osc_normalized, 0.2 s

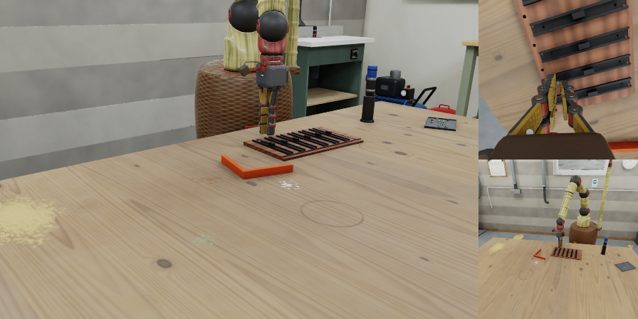R 505 -19 47, 1 0 -100, 97 23 1, 7. Base. Camera 1772 -334 389, -93 17 -32, 17 98 2

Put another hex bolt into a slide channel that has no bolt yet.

[-0.003, 0.005, -0.007, 0.000, 0.000, 0.000, 0.90, 0.000, 0.000, 0.000]
